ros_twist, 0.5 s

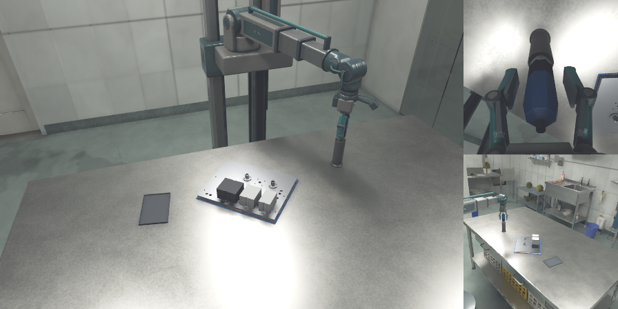R 696 187 158, 1 -1 -100, 75 -67 1, 56. Base. Camera 1682 -464 831, -80 19 -57, 25 97 -4

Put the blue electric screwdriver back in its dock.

twist: {linear: {x: 0.001, y: -0.003, z: 0.155}, angular: {x: 0.00, y: 0.00, z: 0.00}}
gripper: {position: 0.056}
cmd_vel: {linear: {x: 0.000, y: 0.000}, angular: {z: 0.000}}
